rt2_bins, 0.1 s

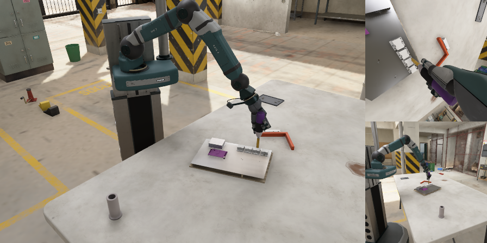R 528 472 147, 84 7 -53, -44 66 -61, 0, tips 71 93 78, 22 50 86, 5 41 73. Base. Camera 1520 -132 815, -85 21 -48, 26 96 -4

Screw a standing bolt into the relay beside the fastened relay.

0 128 128 128 128 128 128 255 128 128 128 128 128 128 128 128 128 128 128 128
